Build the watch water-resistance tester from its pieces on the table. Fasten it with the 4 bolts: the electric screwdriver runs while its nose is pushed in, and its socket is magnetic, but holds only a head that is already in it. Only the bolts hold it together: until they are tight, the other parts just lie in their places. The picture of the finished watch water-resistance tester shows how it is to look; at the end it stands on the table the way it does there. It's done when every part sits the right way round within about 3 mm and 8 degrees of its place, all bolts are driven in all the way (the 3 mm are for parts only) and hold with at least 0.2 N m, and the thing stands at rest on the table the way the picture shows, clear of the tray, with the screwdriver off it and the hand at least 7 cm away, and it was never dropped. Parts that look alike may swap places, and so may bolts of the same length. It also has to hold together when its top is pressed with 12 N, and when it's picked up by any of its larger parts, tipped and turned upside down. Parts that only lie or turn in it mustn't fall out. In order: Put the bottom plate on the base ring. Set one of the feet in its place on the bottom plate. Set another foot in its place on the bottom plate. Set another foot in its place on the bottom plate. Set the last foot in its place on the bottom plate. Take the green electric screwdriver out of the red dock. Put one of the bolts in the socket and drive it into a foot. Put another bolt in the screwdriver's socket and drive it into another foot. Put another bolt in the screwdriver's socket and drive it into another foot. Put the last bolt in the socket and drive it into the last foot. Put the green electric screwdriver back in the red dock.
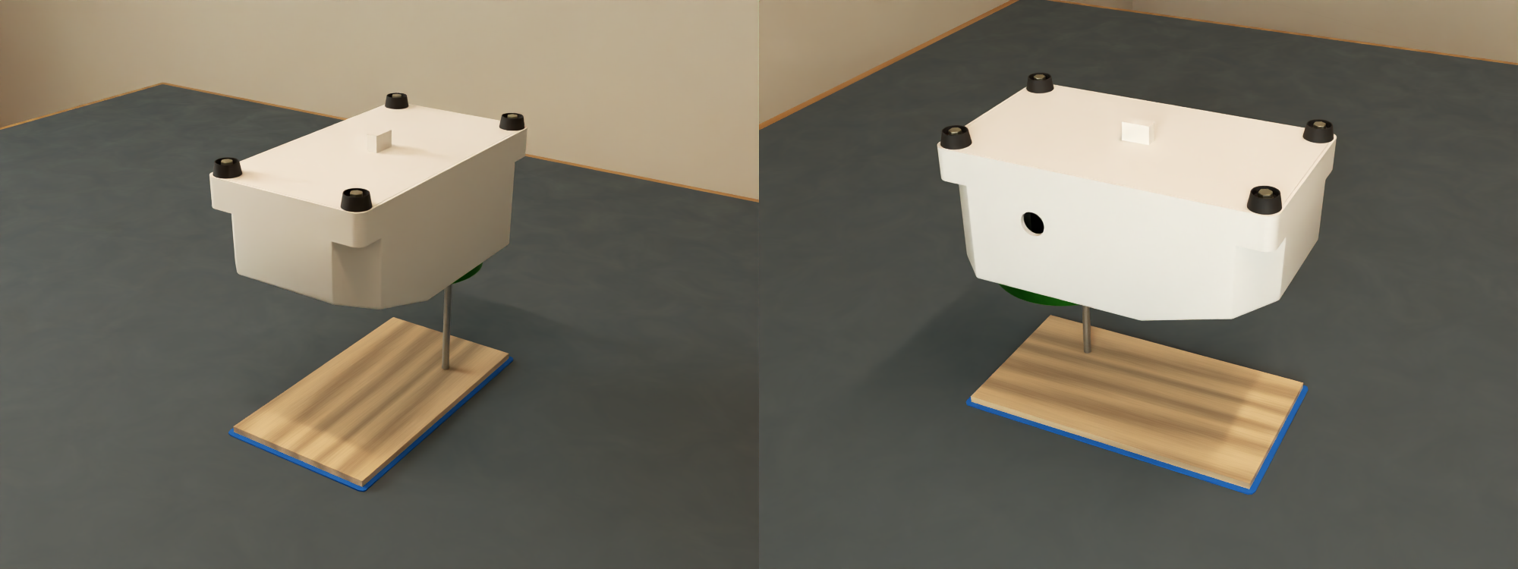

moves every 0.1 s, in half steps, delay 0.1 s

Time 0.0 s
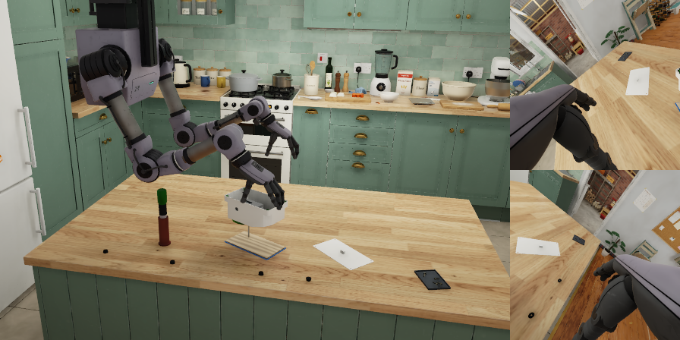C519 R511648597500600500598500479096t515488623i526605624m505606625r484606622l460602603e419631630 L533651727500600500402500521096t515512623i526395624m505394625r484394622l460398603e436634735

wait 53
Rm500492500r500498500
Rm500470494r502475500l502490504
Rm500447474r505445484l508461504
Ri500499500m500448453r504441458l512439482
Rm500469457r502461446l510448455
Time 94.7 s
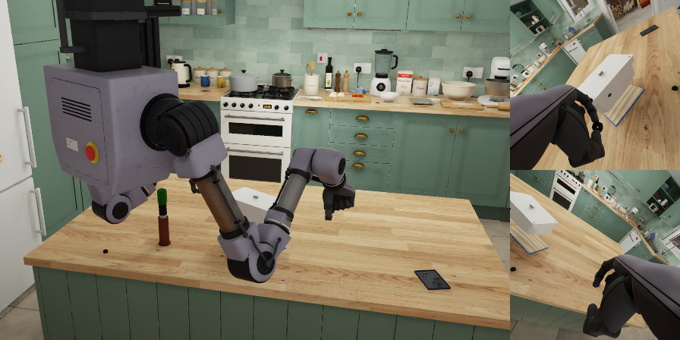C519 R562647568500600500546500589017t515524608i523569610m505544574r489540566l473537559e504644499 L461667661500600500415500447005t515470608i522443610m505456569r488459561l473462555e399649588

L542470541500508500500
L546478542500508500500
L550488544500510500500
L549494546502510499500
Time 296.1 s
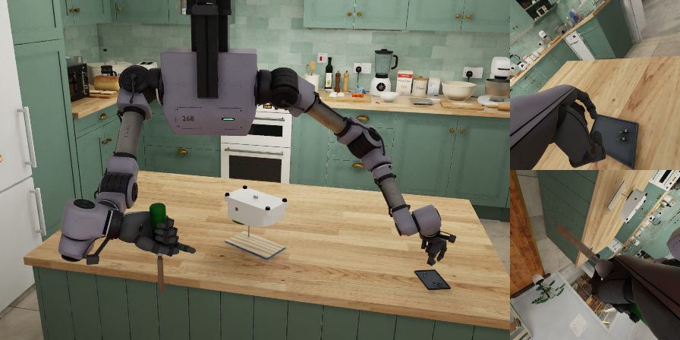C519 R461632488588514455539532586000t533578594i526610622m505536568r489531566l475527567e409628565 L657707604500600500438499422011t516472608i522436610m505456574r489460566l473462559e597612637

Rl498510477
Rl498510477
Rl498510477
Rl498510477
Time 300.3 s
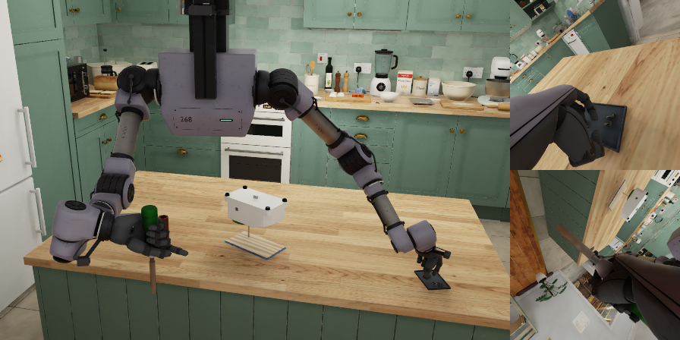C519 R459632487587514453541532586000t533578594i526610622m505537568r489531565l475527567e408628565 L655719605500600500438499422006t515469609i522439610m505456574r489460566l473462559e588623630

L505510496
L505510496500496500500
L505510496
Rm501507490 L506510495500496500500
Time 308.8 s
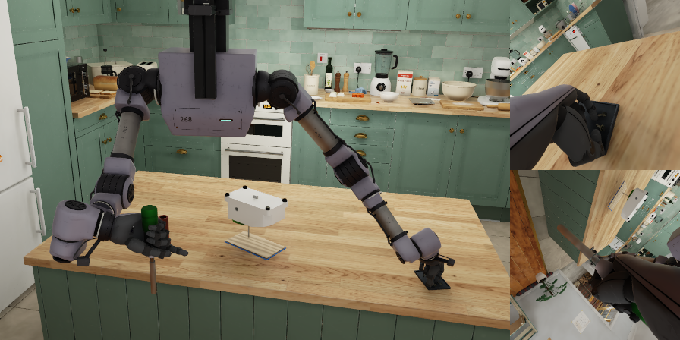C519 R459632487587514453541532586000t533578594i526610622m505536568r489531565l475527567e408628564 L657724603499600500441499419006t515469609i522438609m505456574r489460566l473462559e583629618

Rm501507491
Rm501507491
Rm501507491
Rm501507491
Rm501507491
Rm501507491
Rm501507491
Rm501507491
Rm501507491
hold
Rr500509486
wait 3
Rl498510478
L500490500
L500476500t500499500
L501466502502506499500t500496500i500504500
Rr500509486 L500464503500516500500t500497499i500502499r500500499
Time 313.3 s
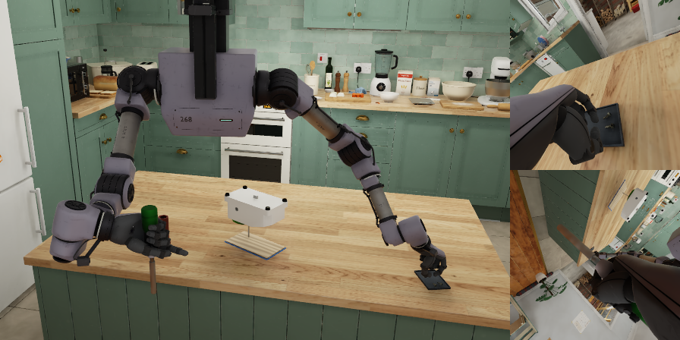C519 R459632487587514453541532586000t533578594i526610622m505536568r489531565l475527567e408628564 L656718605500600499414500449000t515464609i522443609m505456574r489460566l473462559e589619640

Rr500509486 L501508494
Rr500509486 L501510494500502500500
Rr500509486 L503510495
Rr500509486 L503510495500502500500
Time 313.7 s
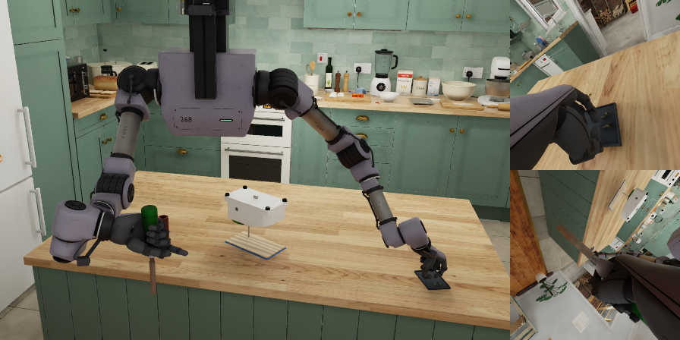C519 R459632487587514453541532586000t533578594i526610622m505536568r489531565l475527567e408628565 L656720604500600499413500450000t515464609i522443609m505456574r489460566l473462559e588621638

Rr500509486 L504508492
Rr500509486 L503508495500502500500
Rr500509486 L503508495
Rr500509486 L502508496500502500500
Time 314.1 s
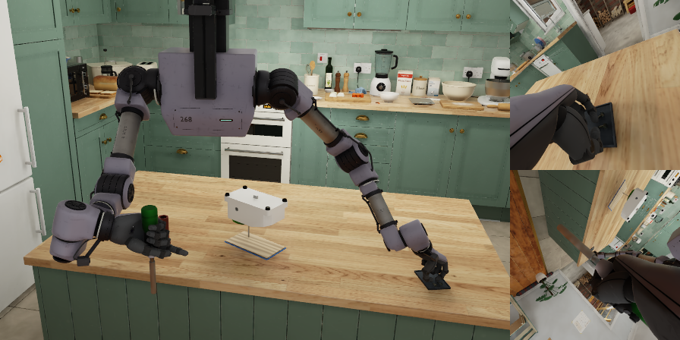C519 R459632487587514453541532586000t533578594i526610622m505536568r489531565l475527567e408628565 L657722603500600499413500452000t515464609i522443609m505456574r489460566l473462559e586623635

Rr500509486 L502510496
Rm501508492r500509486 L502510499
Rm501508492r500509486 L500510500
Rr500509486 L499508498
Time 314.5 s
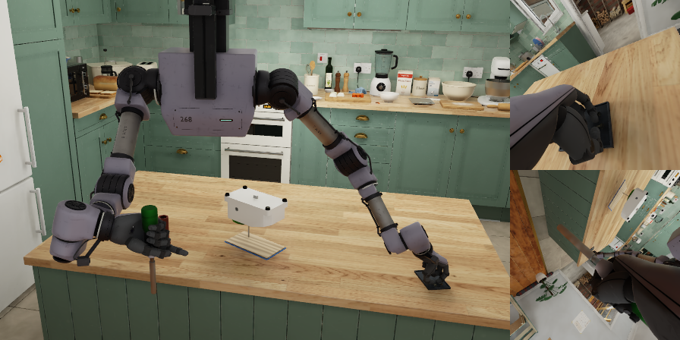C519 R459632487587514453541532586000t533578594i526610622m505536568r489531565l475527567e408628565 L657724603500600499412499452000t515464609i522443609m505456574r489460566l473462559e585625633

Rm501507491r500509486l498510477 L499508498
Rm501507491r500509486l498510477 L500500500
Rm501507491r500509486l498510477
Rm501507491r500509486
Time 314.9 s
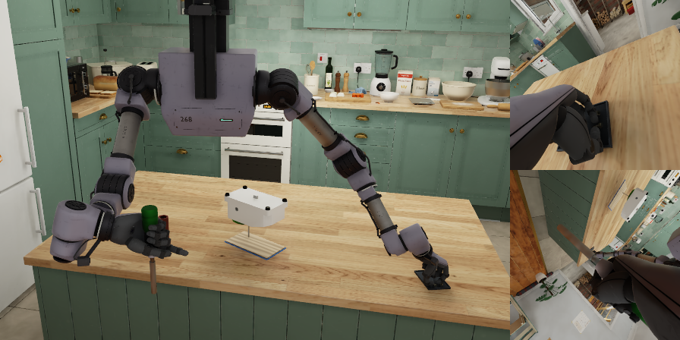C519 R459632487587514453541532586000t533578594i526610622m505536568r489531565l475527567e408628565 L657725602500600500412500452000t515464609i522444609m505456574r489460566l473462559e584626632

Rr500509486 L499500498
Rr500509486
Rr500509486
Rr500509486
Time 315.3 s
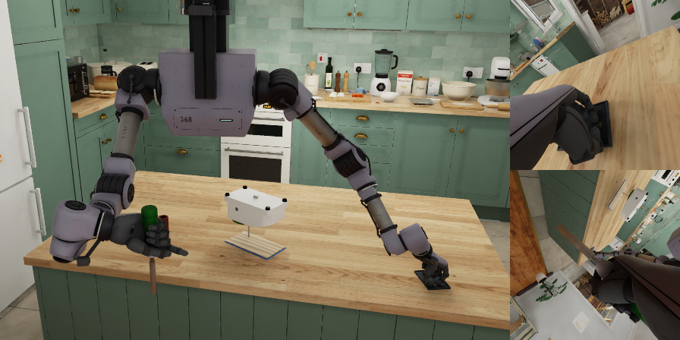C519 R459632487587514453541532586000t533578594i526610622m505536568r489531565l475527567e408628564 L657725602500600499412500452000t515464609i522443609m505456574r489460566l473462559e584626632

Rr500509486 Lt500496500i500503500
Rr500509486 Lt500494500i499505500
Rr500509486
Lt500495500i499505500
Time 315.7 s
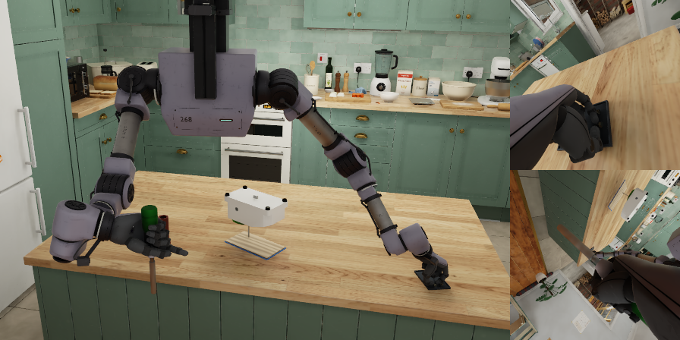C519 R459632487587514453541532586000t533578594i526610622m505536568r489531565l475527567e408628564 L657725602500600499412500452000t515461609i522445609m505456574r489460566l473462559e584626632

Lt501499499i500502499
Lt501496497i500504497m500500498r500500498l500500498
Lt502494495i500506495m500500497r500500497
Rm501508492l498510478 Lm500500497r500500497l500500497
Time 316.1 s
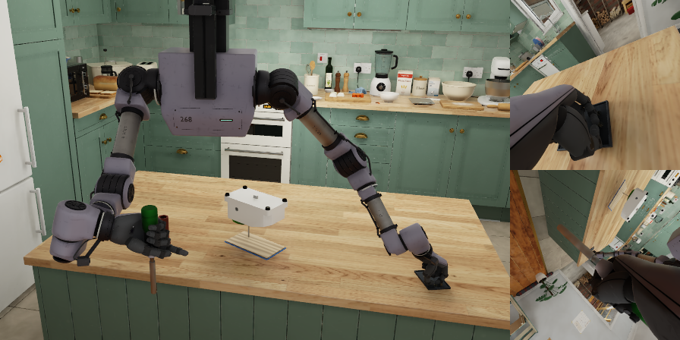C519 R459632487587514453541532586000t533578594i526610622m505536568r489531565l475527567e408628564 L657725602500600499412500452000t515460609i521447610m505456573r489460565l473462559e584626632

Rm501508492 Lt501493496m500500497r500500497
Lm500500497r500500497l500500498
Rm501507491r500509486 Lm500500497r500500497l500500498
Rm501507491r500509486 Lm500500497r500500497l500500498
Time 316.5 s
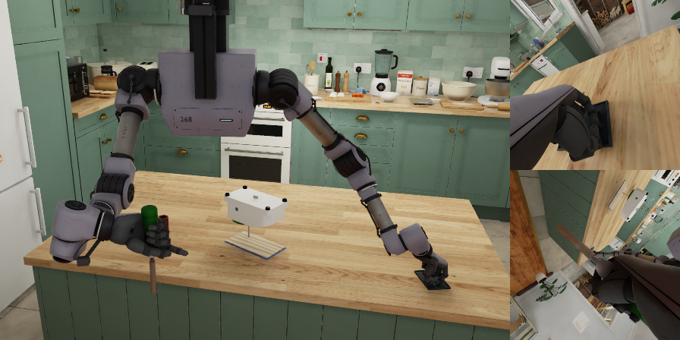C519 R459632487587514453541532586000t533578594i526610622m505537568r489531565l475527567e408628564 L657725602500600499412500452000t515460608i521447609m505456570r489460562l473462556e584626632

Rm501507491r500509486 L501500502m500500497r500499497l500500498
Rm501507491 L502500506502502499500t502493497m500500497l500499498
Rm501507491 L502500506m500500497r500499498l500499498
Rm501507491 L501502504t502494497i500505497
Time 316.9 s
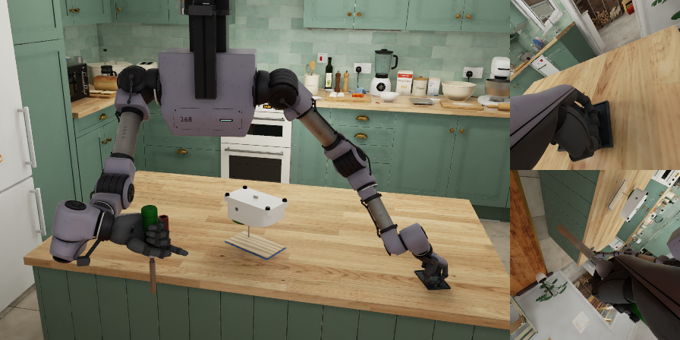C519 R459632487587514453541532586000t533578594i526610622m505536568r489531565l475527567e408628564 L658725603500600500412500453000t515460608i521447609m505456566r488459558l473462554e584626633

Lt501498499i500502499m500500501l500501500
Lt500501500i500499500r500500501l500501501
L499500498
Lt500502500i500499500
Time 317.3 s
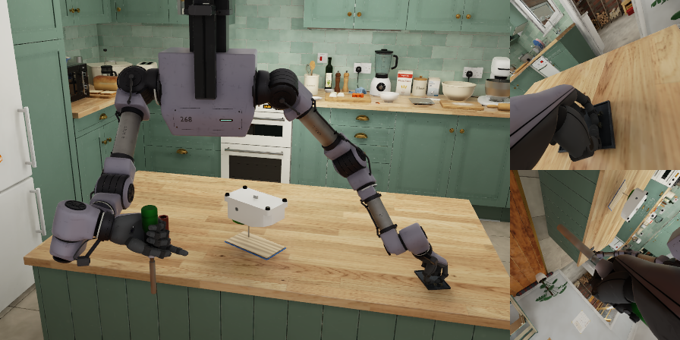C519 R459632487587514453541532586000t533578594i526610622m505536568r489531565l475527567e408628564 L658725604500600500412500453000t515460608i521447609m505456565r488459557l473462553e584626633

Li500498500
Lt500503500i500497500
Lt500503500i500497500
Rr500510486 Lm500500501l500500501
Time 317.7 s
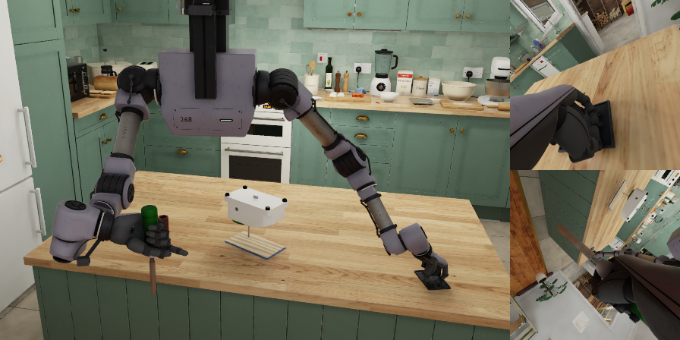C519 R459632487587514453541532586000t533578594i526610622m505536568r489531565l475527567e408628564 L658725603500600500412500453000t515462608i522445609m505456566r488459558l473462553e584626633

Rr500510486 Lr500501501
Rr500510486
Rr500509486
hold
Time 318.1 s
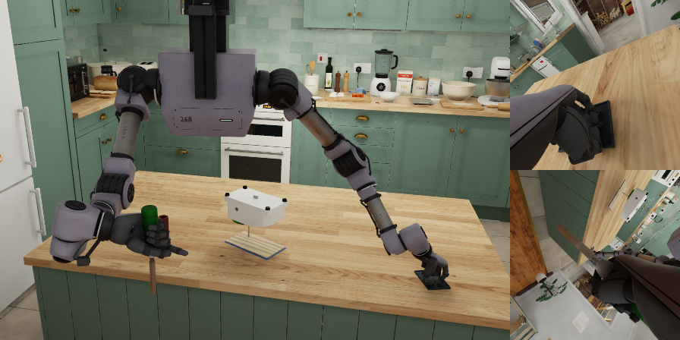C519 R459632487587514453541532586000t533578594i526610622m505536568r489531565l475527567e408628564 L658725603500600500412500453000t514464608i522443609m505456567r489460559l473462554e584626633

L500498500
Rm501508492r500510486 L500496500
Rm501508492r500510486 Lm500500502r500500502l500500502
Rr500510486 Lt501500500m500500505r500500504l500500503
